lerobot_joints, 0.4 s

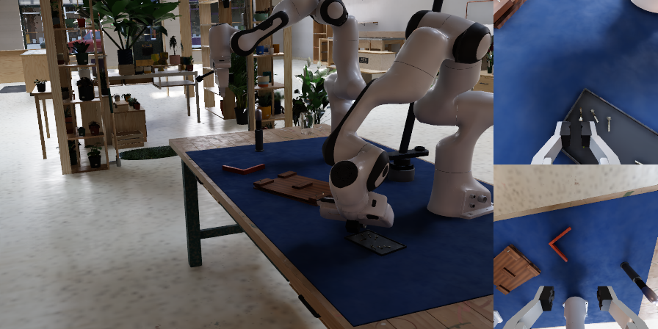R joints 0 -1 -10 120 0 61 0, 591 -454 330, 0 0 -100, -17 -99 0, 50. L joints -50 33 28 127 4 63 23, 451 449 47, -46 -51 -72, -73 68 -2, 11. Camera 1180 1678 610, -30 -92 -26, -95 32 -3
{"right_j1.pos": 0.0, "right_j2.pos": -1.3, "right_j3.pos": -9.9, "right_j4.pos": 120.4, "right_j5.pos": -0.1, "right_j6.pos": 61.0, "right_j7.pos": -0.3, "right_grip.pos": 63, "left_j1.pos": -50.0, "left_j2.pos": 32.7, "left_j3.pos": 28.4, "left_j4.pos": 127.0, "left_j5.pos": 4.0, "left_j6.pos": 63.2, "left_j7.pos": 22.8, "left_grip.pos": 14}

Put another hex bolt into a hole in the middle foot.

{"right_j1.pos": 0.0, "right_j2.pos": -1.3, "right_j3.pos": -9.9, "right_j4.pos": 120.4, "right_j5.pos": -0.1, "right_j6.pos": 61.0, "right_j7.pos": -0.3, "right_grip.pos": 63, "left_j1.pos": -49.8, "left_j2.pos": 32.9, "left_j3.pos": 27.5, "left_j4.pos": 127.0, "left_j5.pos": 3.6, "left_j6.pos": 63.4, "left_j7.pos": 23.7, "left_grip.pos": 14}
